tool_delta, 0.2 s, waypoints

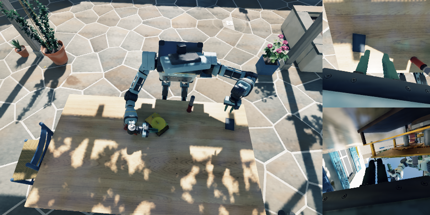R -33 1346 558, 97 23 4, -4 0 100, 6. L 514 1148 644, -1 99 -15, -95 3 30, 30. Base. Camera 2187, 0 86 50, 100 0 0

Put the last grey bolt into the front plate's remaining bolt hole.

R502500501500500501494 L500500500500501500500 B500500500
